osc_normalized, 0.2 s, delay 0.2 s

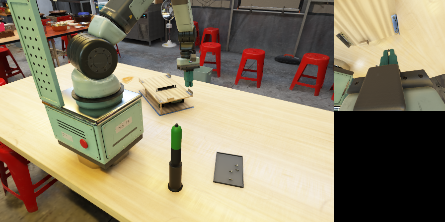R 443 -129 144, -13 -15 -98, 80 -60 -1, 6. Camera -430 -567 579, 72 46 -51, 54 -84 -1

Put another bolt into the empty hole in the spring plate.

[0.136, 0.208, -0.066, 0.106, -0.079, 0.030, 1.00]
